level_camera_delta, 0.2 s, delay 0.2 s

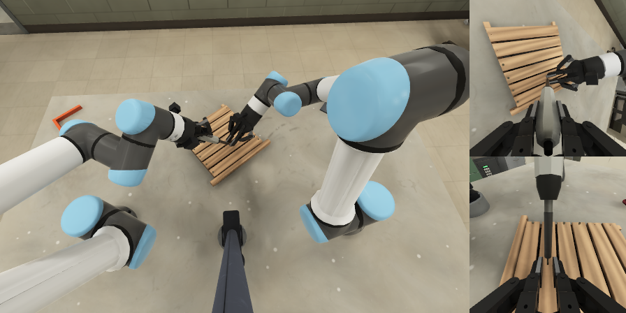R -9 764 461, -58 65 -50, -65 0 76, 15. L -101 618 385, 41 84 34, 79 -52 33, 27. Camera 844, 0 89 45, 100 0 0

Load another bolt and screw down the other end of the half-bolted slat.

R503497502500500500500 L500497499500500500490
